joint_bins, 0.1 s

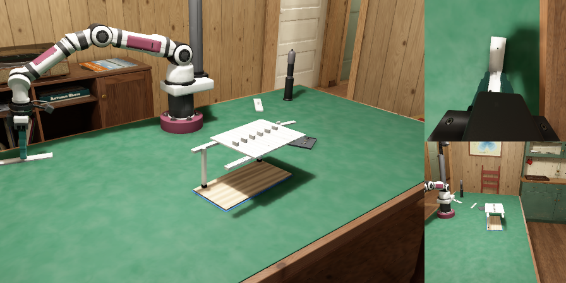R joints 93 67 53 -19 61 -5, -36 -580 25, -3 -14 -99, -97 23 0, 24. Camera 1231 -710 570, -75 52 -41, 57 82 0

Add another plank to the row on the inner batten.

128 128 128 128 128 128 76
